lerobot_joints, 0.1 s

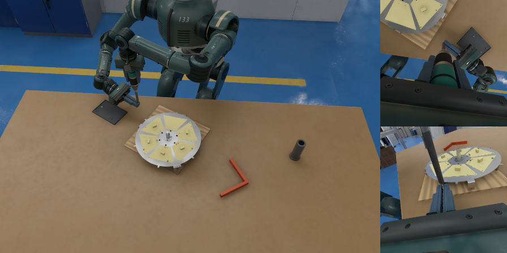R joints 25 35 -42 97 -65 59 -78, 404 -21 80, -8 97 -23, 100 8 0, 2. L joints 100 14 -84 96 -79 97 110, 404 -9 247, 0 0 -100, 44 -90 0, 36. Torso joints 343. Base. Camera 1065 728 1173, -50 -34 -80, -56 83 0
{"right_j1.pos": 24.7, "right_j2.pos": 35.0, "right_j3.pos": -41.6, "right_j4.pos": 96.7, "right_j5.pos": -65.5, "right_j6.pos": 59.2, "right_j7.pos": -77.7, "right_grip.pos": 2, "left_j1.pos": 100.5, "left_j2.pos": 13.8, "left_j3.pos": -84.4, "left_j4.pos": 96.2, "left_j5.pos": -79.0, "left_j6.pos": 96.9, "left_j7.pos": 109.9, "left_grip.pos": 32, "t1.pos": 342.9, "forward.pos": 0.0, "left.pos": 0.0, "turn_left.pos": 0.0}

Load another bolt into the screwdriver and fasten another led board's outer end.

{"right_j1.pos": 24.7, "right_j2.pos": 35.0, "right_j3.pos": -41.6, "right_j4.pos": 96.8, "right_j5.pos": -65.5, "right_j6.pos": 59.1, "right_j7.pos": -77.7, "right_grip.pos": 0, "left_j1.pos": 100.8, "left_j2.pos": 14.1, "left_j3.pos": -84.9, "left_j4.pos": 96.7, "left_j5.pos": -78.7, "left_j6.pos": 96.4, "left_j7.pos": 118.8, "left_grip.pos": 20, "t1.pos": 343.1, "forward.pos": 0.0, "left.pos": 0.1, "turn_left.pos": 0.0}
